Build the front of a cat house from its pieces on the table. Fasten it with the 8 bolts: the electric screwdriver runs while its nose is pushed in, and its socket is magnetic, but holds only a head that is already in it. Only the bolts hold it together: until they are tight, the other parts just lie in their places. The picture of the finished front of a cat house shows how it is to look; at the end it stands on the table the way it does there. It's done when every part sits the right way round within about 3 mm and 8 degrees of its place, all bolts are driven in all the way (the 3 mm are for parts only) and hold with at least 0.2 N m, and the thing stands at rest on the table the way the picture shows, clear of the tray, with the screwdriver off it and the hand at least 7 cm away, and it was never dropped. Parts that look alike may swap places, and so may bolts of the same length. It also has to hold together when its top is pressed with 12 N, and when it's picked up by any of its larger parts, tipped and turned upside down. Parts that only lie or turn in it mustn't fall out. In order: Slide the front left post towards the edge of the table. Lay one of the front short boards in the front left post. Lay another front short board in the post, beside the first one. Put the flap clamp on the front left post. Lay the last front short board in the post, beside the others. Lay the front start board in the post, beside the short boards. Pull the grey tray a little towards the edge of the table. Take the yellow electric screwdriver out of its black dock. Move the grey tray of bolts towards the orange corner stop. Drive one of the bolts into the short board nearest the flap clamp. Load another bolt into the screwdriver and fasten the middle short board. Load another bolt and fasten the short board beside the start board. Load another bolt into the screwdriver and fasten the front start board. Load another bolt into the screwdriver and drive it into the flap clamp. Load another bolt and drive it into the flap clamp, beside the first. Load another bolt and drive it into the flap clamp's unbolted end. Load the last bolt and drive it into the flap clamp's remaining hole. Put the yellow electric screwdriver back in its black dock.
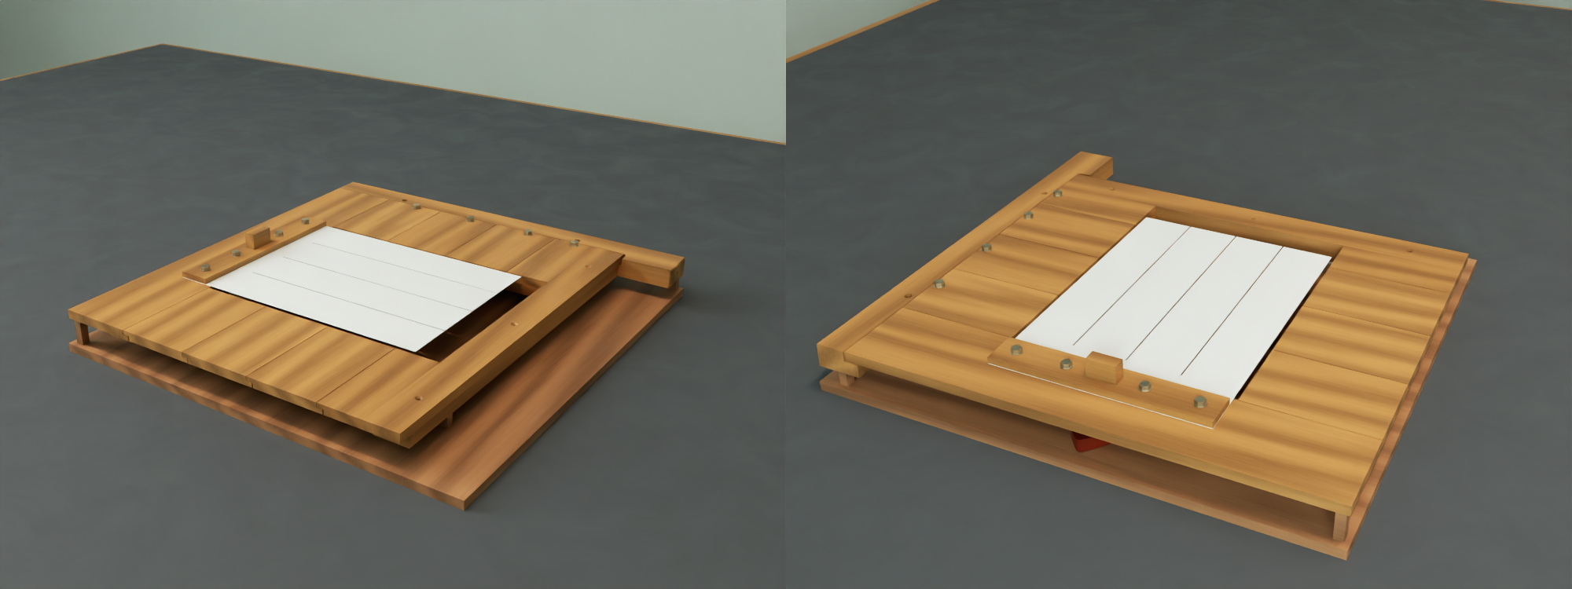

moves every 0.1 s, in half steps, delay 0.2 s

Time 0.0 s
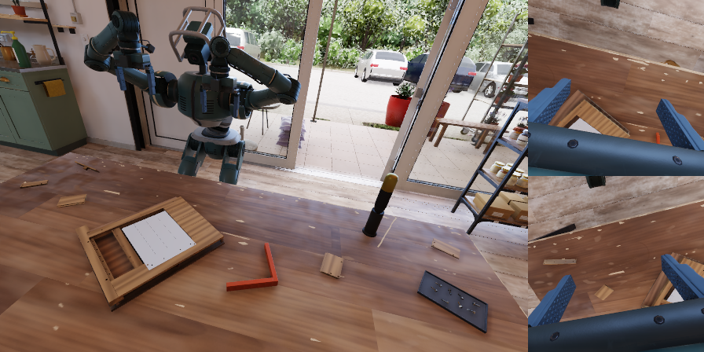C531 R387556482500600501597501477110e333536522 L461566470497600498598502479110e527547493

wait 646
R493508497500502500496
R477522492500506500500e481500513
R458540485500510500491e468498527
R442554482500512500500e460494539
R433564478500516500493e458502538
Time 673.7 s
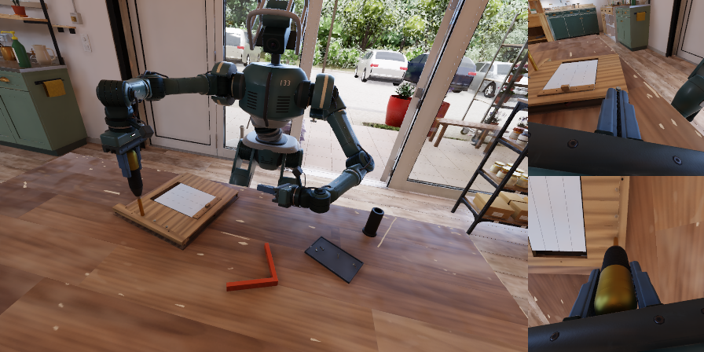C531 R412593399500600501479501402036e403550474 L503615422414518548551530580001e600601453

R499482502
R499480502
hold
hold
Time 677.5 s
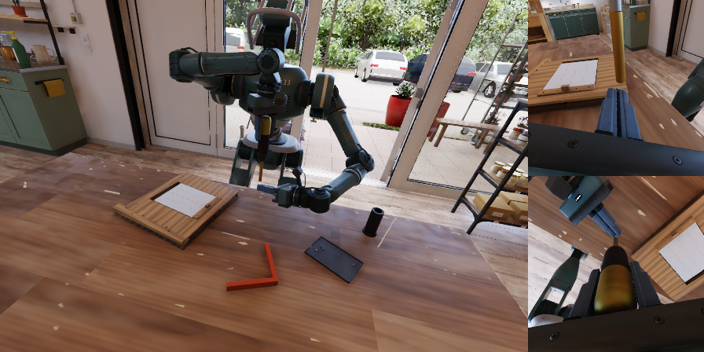C531 R504570427500600500416500446036e437529458 L503616422414518548551530580001e600601454

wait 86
R498498499
R496502494
R497504492
R498506495
R500506500
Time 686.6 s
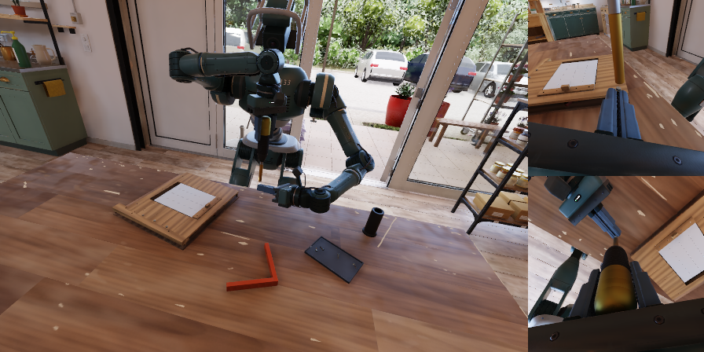C531 R503571426500600500416500446036e437529458 L503615422414518548551530580001e600601454

R500506500
R500504500
R502504501 L500498500
R503502504
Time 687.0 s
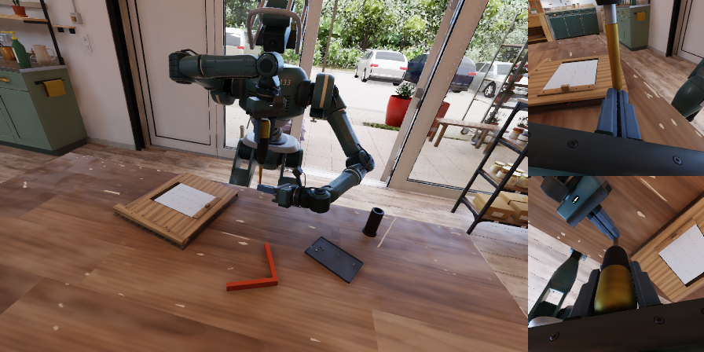C531 R503573425500600500416500446036e437530458 L503616422414518548551530580001e600601454

R502502505
R502500505 L500496500507500499500
L502496501517500492500
L504496502522500486500
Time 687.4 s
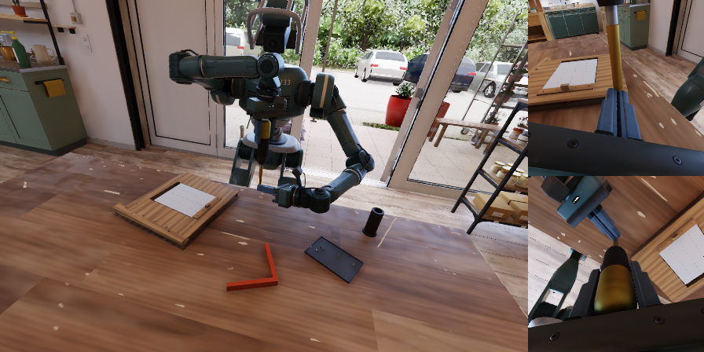C531 R503573426500600500416500446036e437530458 L503616422414518548551530580001e600601454

R502502501 L504496502525500485500
R500502500 L501496503525500485500
R499502497 L501498503525500485500
R498502499503480499500 L502498501519500489500
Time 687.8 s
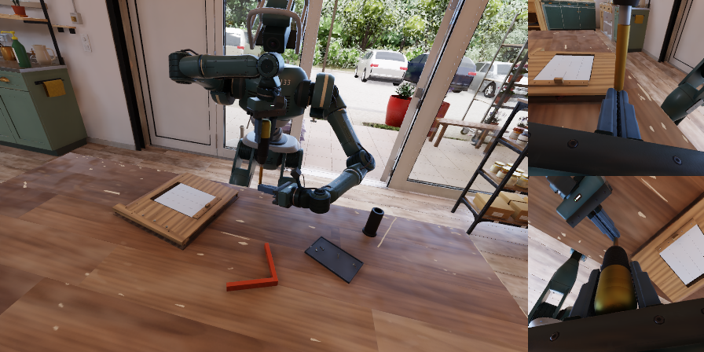C531 R504573426500600499416500446036e437530458 L504616423416519550553517583001e600600452

R498502499501440498500 L502498501
R498502499500408500500
R500502500500396500500
R500502500500394500500
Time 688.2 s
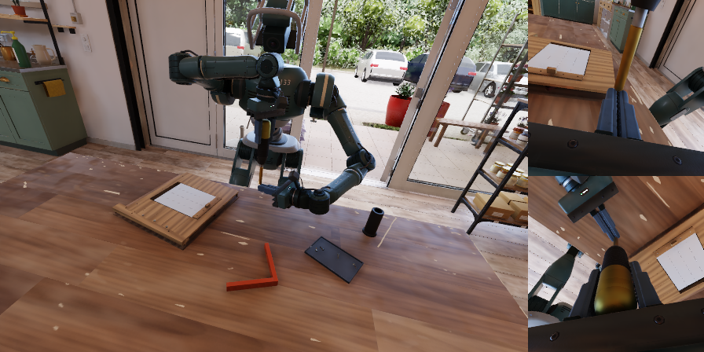C531 R504573425501600500427501432036e437531457 L504617423417519553554499584001e600599451

R498502499500390500500
R497502501500414500500
R499504502500456500500
R500502500502510501500
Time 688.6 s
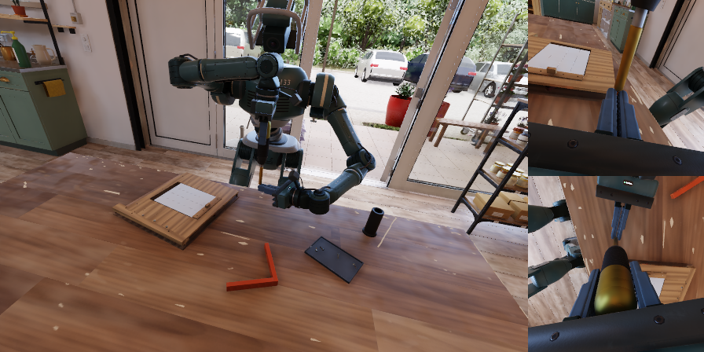C531 R504573425501600501495501400036e437534457 L504617423417519553554499584001e600599451

R500502500502562501500
R500502500500572500500
R499500502499542502500
hold
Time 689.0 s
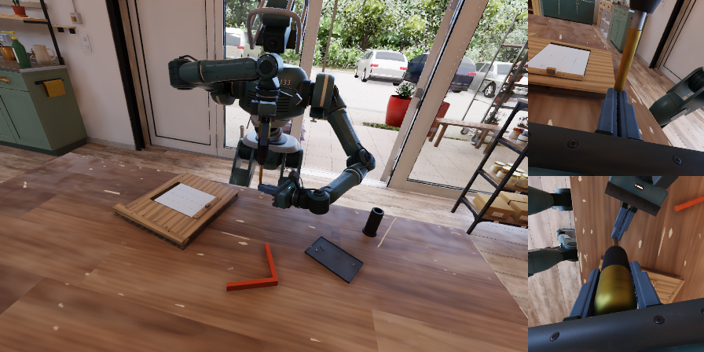C531 R504573425501600501495501400036e437534456 L504617423417519553554499584001e600599451

R500502500
R500502500
hold
R500500500500500500500
hold
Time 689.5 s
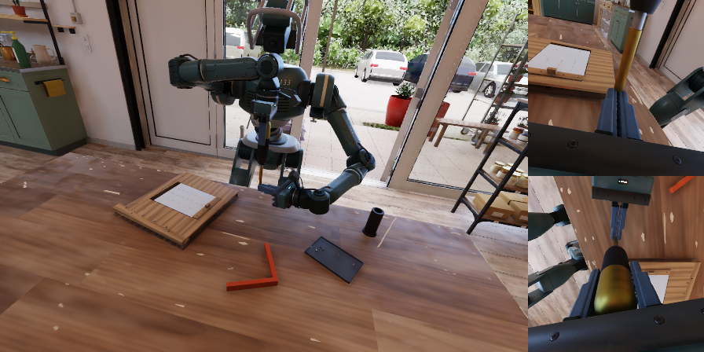C531 R504573425501600500476500403036e437533457 L504617423417519553554499584001e600599451

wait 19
L500498500500500500514
L500498500500500500513
hold
hold
R497496501 L503502499
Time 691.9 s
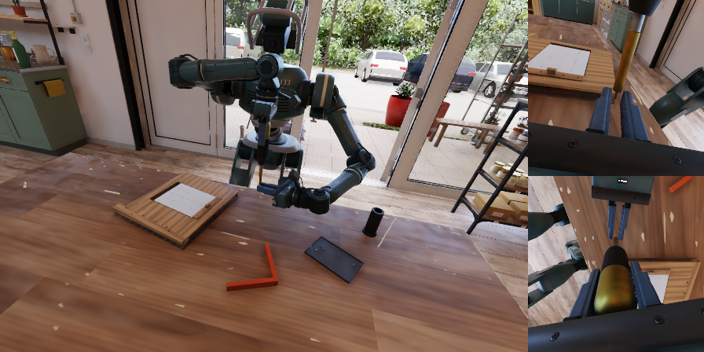C531 R504574425500600501476501403036e437533457 L504616423417519553554500584014e600599451

R484492506 L513502491498500499500
R465490508 L527502480490500498500
R439496498 L546508462469506490500
R419504484 L560516447447512482500
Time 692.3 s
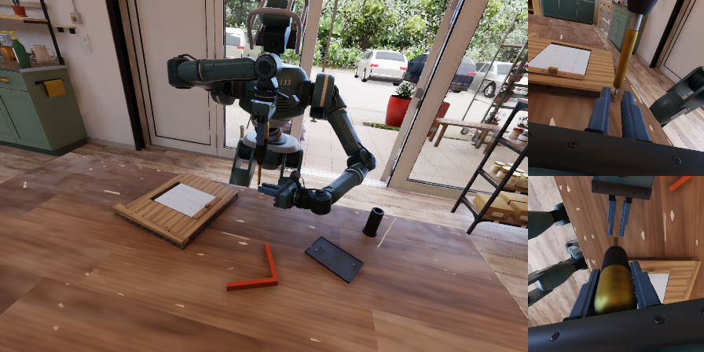C531 R502573426501600500476500403036e436534457 L506616422417520553554500584014e600598451

R407508476 L570520436435516478500
R401504476 L577520430434520476500
R402504478 L580518429435526474500
R405508482 L579516426436530472500
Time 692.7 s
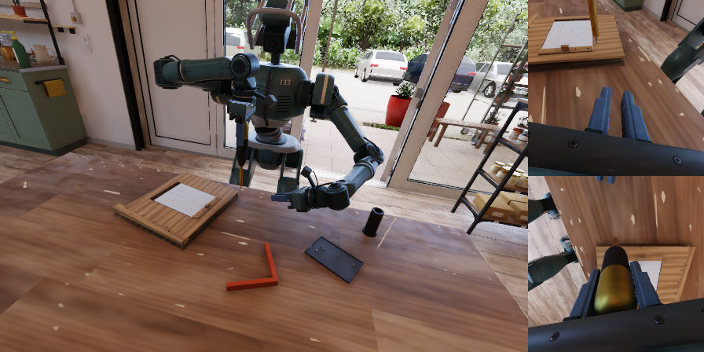C531 R485574422501600500476501403036e424535461 L518618410426548547562524575014e603591447

R407510481 L576518427439534469500
R404508479 L578522428442536468500
R406506480 L577522430449540467500
R406506480 L580522429452542466500
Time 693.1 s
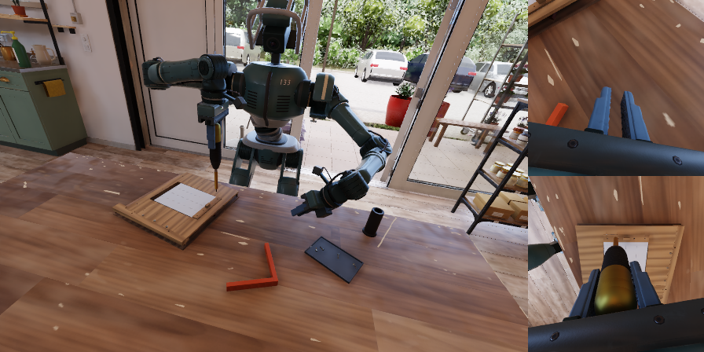C531 R465577418501600500476501403036e412538467 L534621396449580531583536544014e605581443

R406510478e467504529 L579526431456542466500
R406512480 L579532435462542467500
R406508478 L573536439468540469500
R406504478 L561538445474536475500
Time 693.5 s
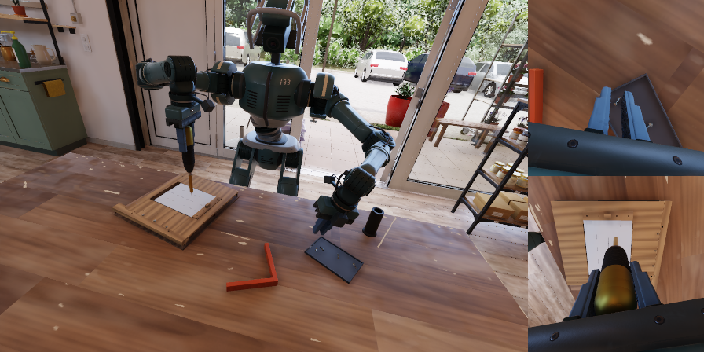C531 R445579414501600501476501403036e404540474 L550626383477596513597522506014e604575440

R406500478 L547530456483528481500
R404500479 L532522469489520486500
R404504479 L515512483493510492500
R406510478
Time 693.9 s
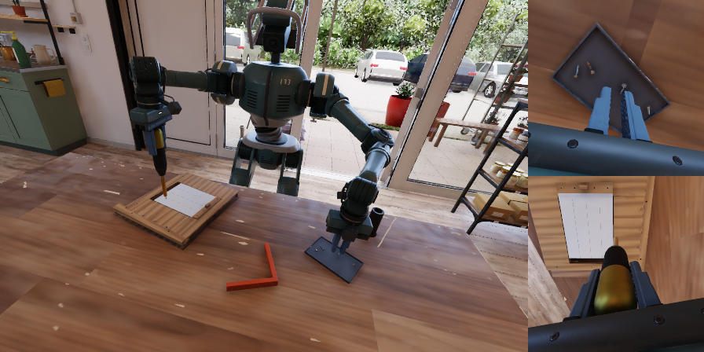C531 R427580409501600501476501403036e399542478 L561633374494600502598506482014e602573438

R418514481 L500500500
R439518485
R460526490
R482530496502498501500
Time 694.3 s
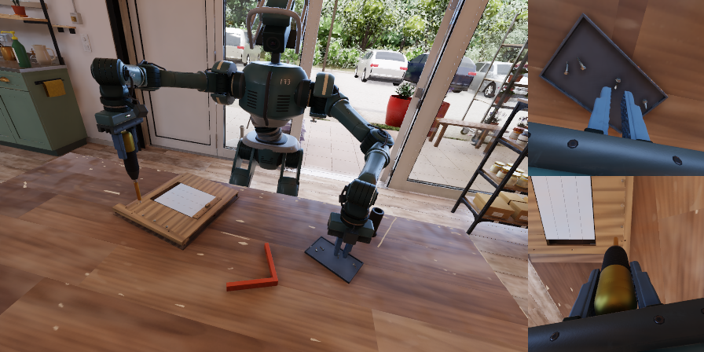C531 R406583405501600501476501403036e398543479 L563634372498600499597502477014e601573438

R496524498
R503514499
hold
hold
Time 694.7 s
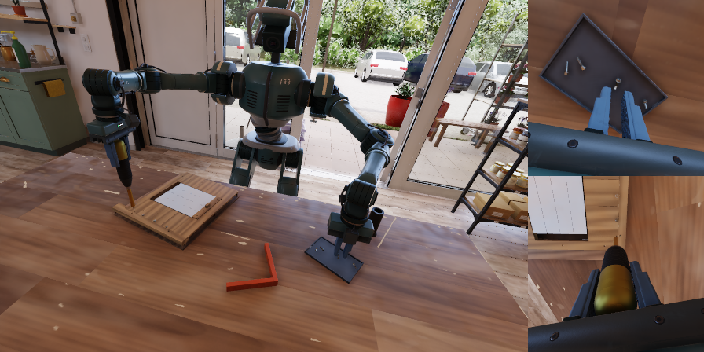C531 R403589404501600501477501403036e398545478 L563634372498600499597502478014e601573438

hold
hold
hold
hold
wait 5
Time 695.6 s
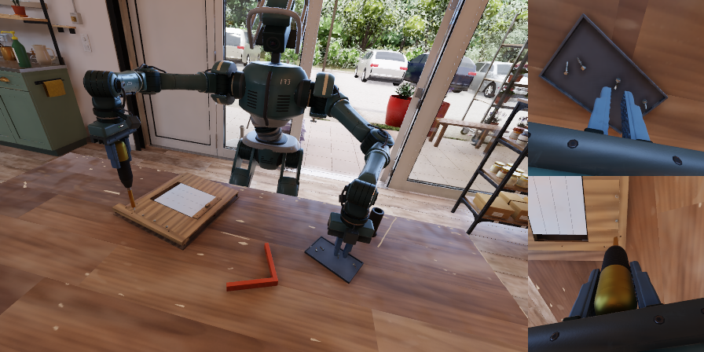C531 R403589404501600501477501403036e398546478 L563634372498600499597502478014e601573438

hold
hold
hold
hold
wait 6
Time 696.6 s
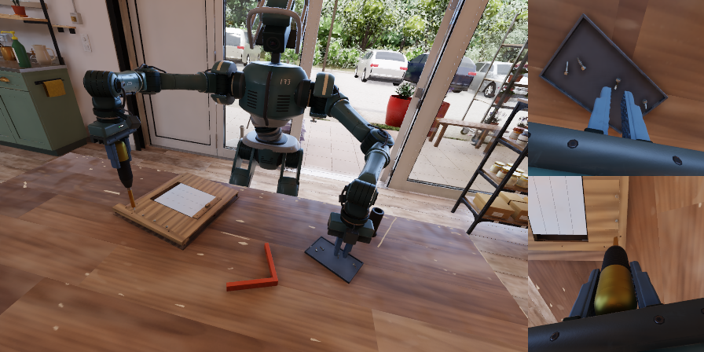C531 R403589404501600501477501403036e398546478 L563634372498600499597502478014e601573438

hold
hold
hold
hold
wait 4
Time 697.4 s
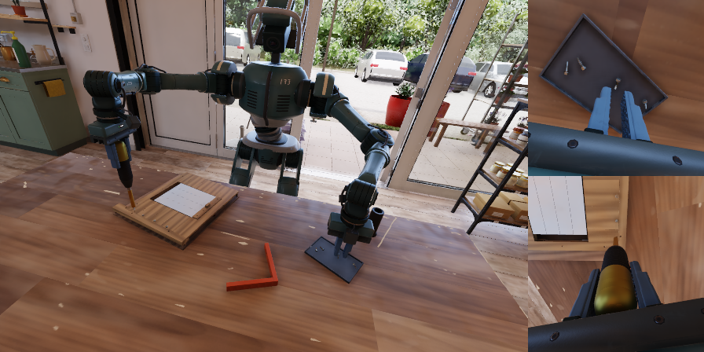C531 R403589404501600501477501403036e398546478 L563634372498600499597502478014e601573438

hold
hold
hold
hold
hold
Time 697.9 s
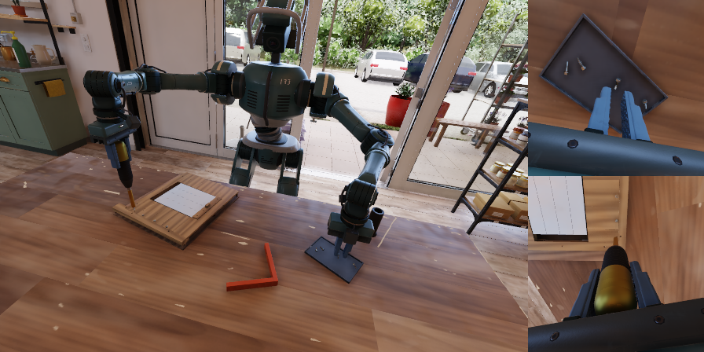C531 R403589404501600501477501403036e398546478 L563634372498600499597502478014e601573438

hold
hold
hold
hold
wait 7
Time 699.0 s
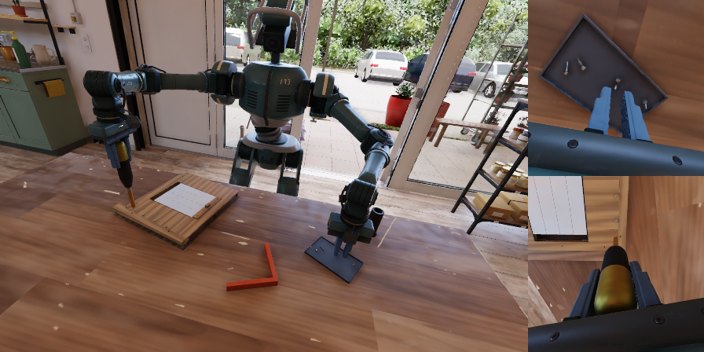C531 R403589404501600501477501403036e398546478 L563634372498600499597502478014e601573438

hold
hold
hold
hold
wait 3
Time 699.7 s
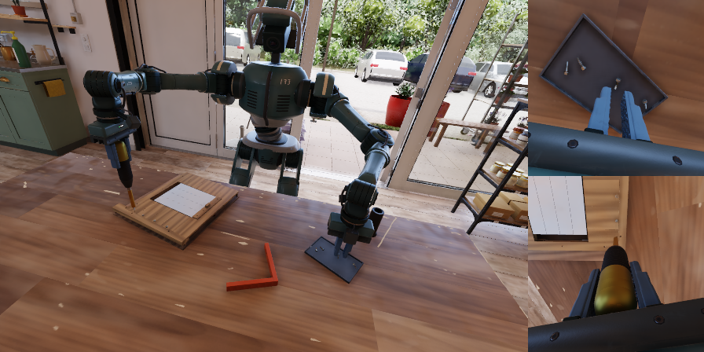C531 R403589404501600501477501403036e398546478 L563634372498600499597502478014e601573438

hold
hold
hold
hold
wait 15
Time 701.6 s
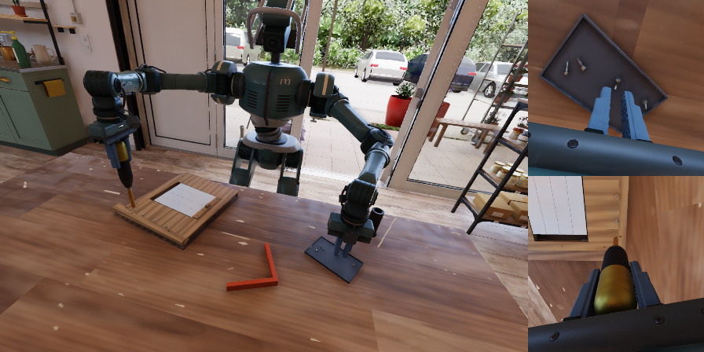C531 R403589404501600501477501403036e398546478 L563634372498600499597502478014e601573438

hold
hold
hold
hold
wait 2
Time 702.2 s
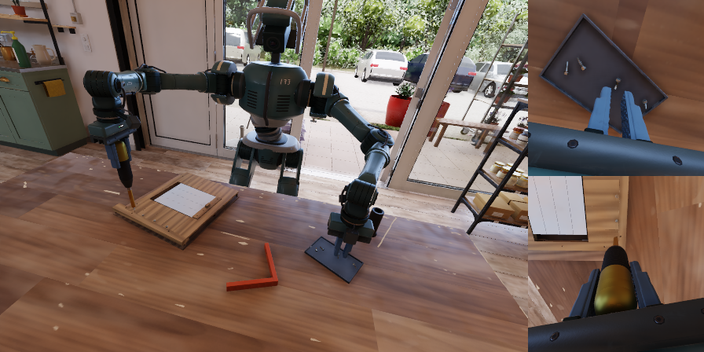C531 R403589404501600501477501403036e398546478 L563634372498600499597502478014e601573438

hold
hold
hold
hold
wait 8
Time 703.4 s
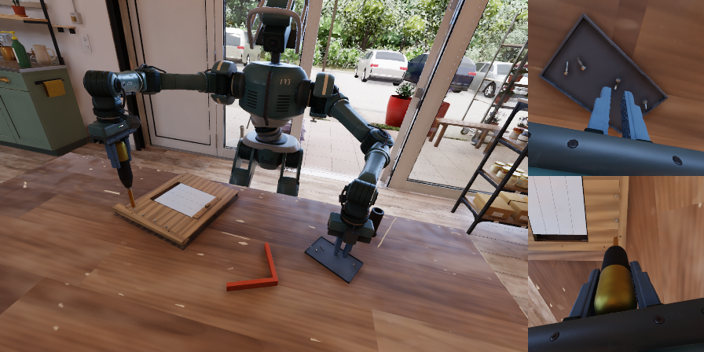C531 R403589404501600501477501403036e398546478 L563634372498600499597502478014e601573438

hold
hold
hold
hold
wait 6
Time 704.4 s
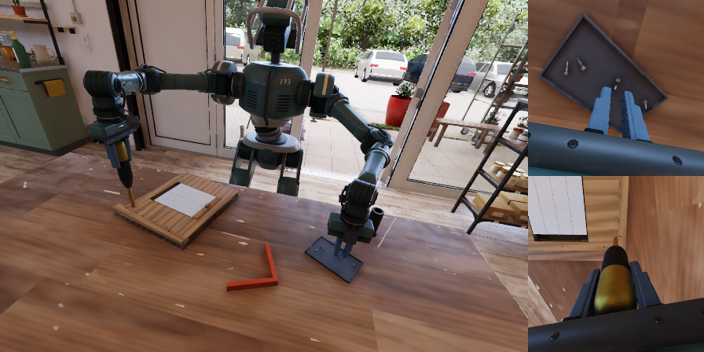C531 R403589404501600501477501403036e398546478 L563634372498600499597502478014e601573438

hold
hold
hold
hold
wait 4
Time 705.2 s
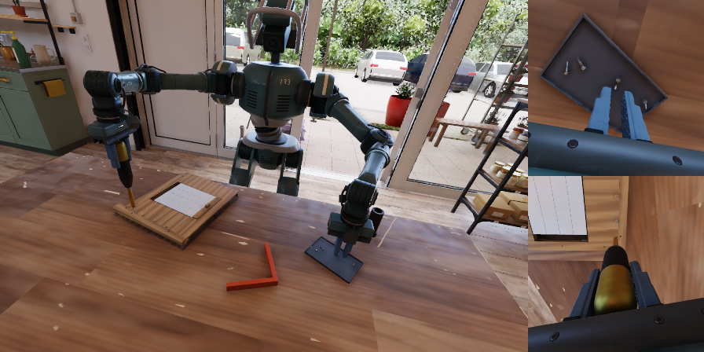C531 R403589404501600501477501403036e398546478 L563634372498600499597502478014e601573438

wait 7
L500506500500496500496
R502498496 L499516502500492500500
L499522502500490500500
R501500498 L500520500
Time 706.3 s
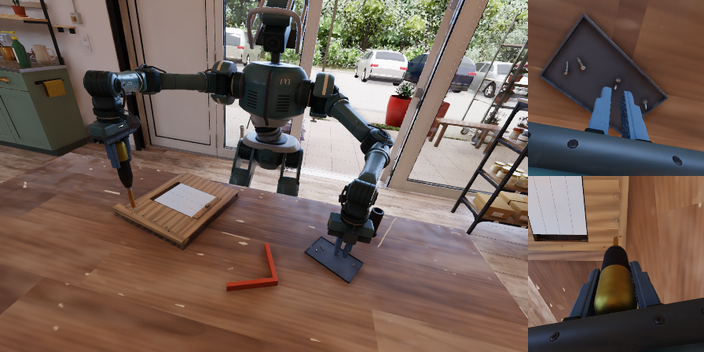C531 R403589404501600501477501403036e398546478 L563634372498600499597502478014e601574438

R500502500 L500512500
R500502500
R500502500 L500500500500500500496
R500504500
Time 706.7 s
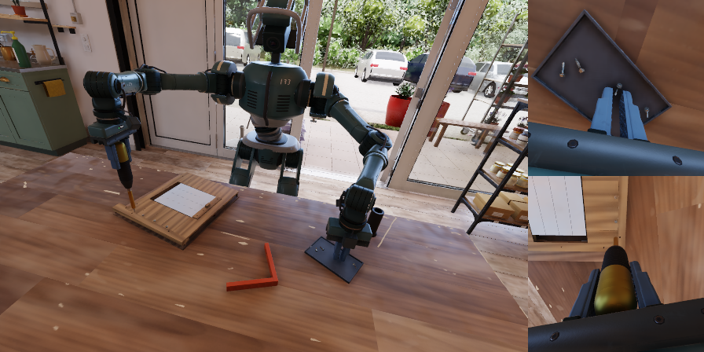C531 R403590403501600501477501403036e399546478 L563639372498600499599502483010e600575438

hold
hold
hold
hold
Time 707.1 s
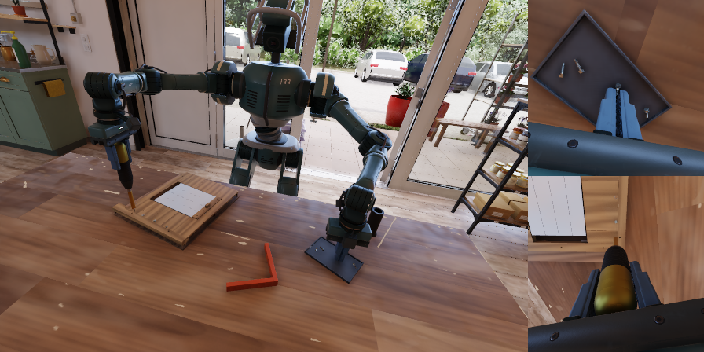C531 R403590403501600501477501403036e399546478 L563639372498600499599502483003e600575438

L499500502
L500500504
L501504507
L502506505
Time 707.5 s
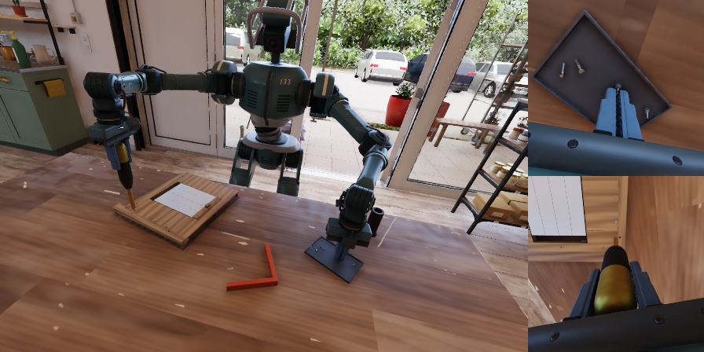C531 R403590403501600501477501403036e399546478 L563639372498600498599502483003e600575438

hold
R500504500498500499500 L502502501
L500502500500500500495
hold
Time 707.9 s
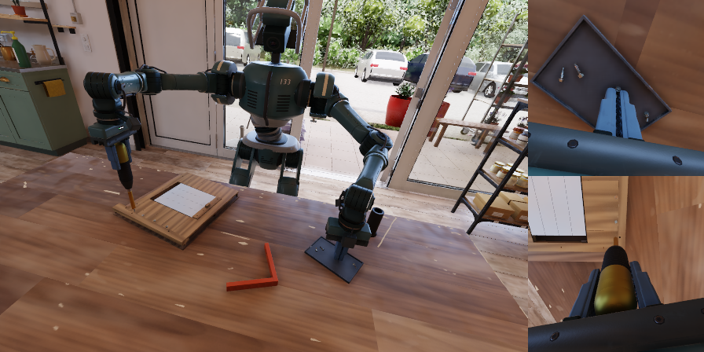C531 R403590403501600501477501403036e399546478 L563639373498600498599502483003e601576438

L500502500
hold
hold
hold
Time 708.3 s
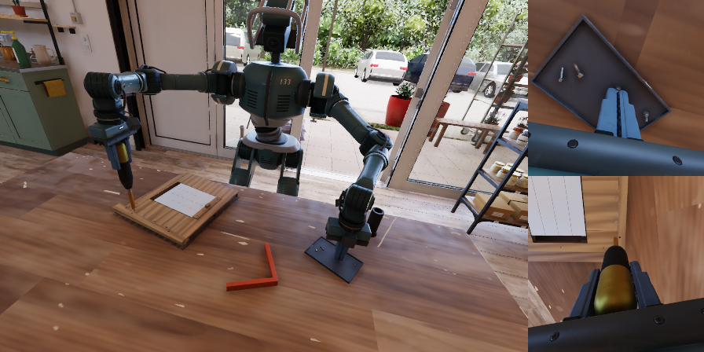C531 R403590403501600501477501403036e398546478 L563639373498600498599502483001e601576438

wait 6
Re500516500 Le504486495
hold
hold
hold
hold
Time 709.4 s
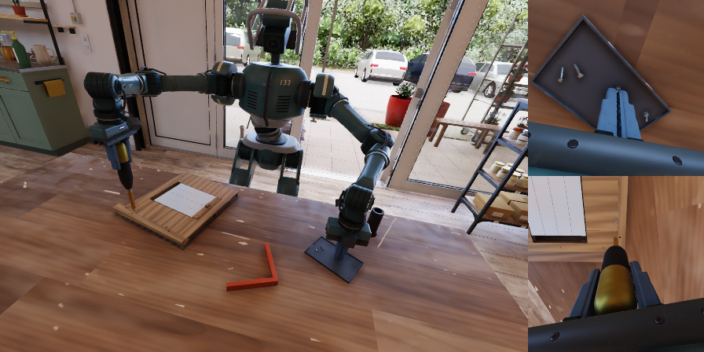C531 R403590403501600501477501403036e399548478 L563639373498600498599502483001e602574438

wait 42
R500500500
R500494500
R500492500
hold
hold
R500498500
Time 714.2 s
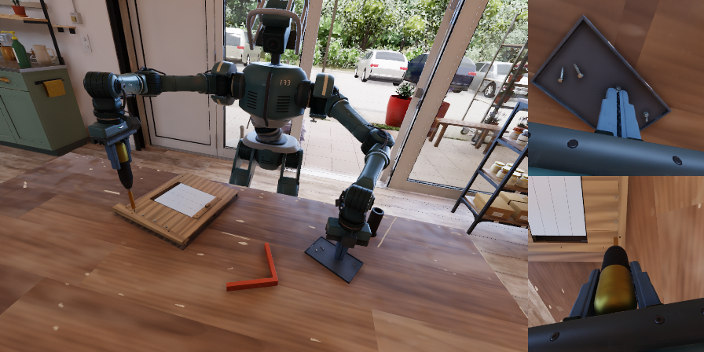C531 R403590403501600501477501403036e398548478 L563639373498600499599502483001e602574438

R500500500
R500502500
R500504500
R500504500
